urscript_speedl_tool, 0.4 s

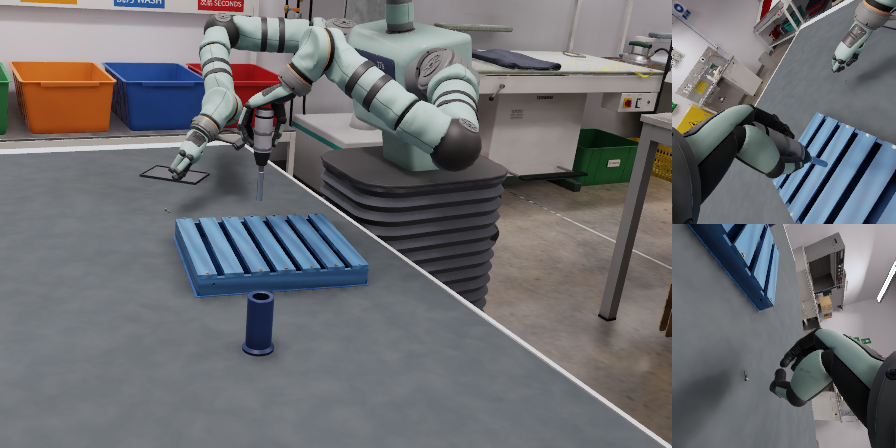R -306 495 1538, -44 89 -9, -14 -17 -98, 0, tips 15 30 90, 15 48 92, 6 37 62. L -108 340 1337, -1 100 0, 100 1 5, 25, tips 13 -18 104, 20 -54 105, 5 -57 105. Base. Camera 567, 3 35 94, 100 -9 0

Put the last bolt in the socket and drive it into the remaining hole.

speedl(in_tool([-0.006, 0.001, 0.038, 0.30, 0.45, 0.45]), a=5) # right
rq_move(255) # right
set_thumb([0.000, 0.000, 0.000]) # right
set_index([0.000, 0.000, 0.000]) # right
set_middle([0.000, 0.000, 0.000]) # right
speedl(in_tool([0.000, 0.000, 0.000, 0.00, 0.00, 0.00]), a=5) # left
rq_move(222) # left
set_thumb([0.000, 0.000, 0.000]) # left
set_index([0.000, 0.000, 0.000]) # left
set_middle([0.000, 0.000, 0.000]) # left
set_base([0.000, 0.000, 0.000])
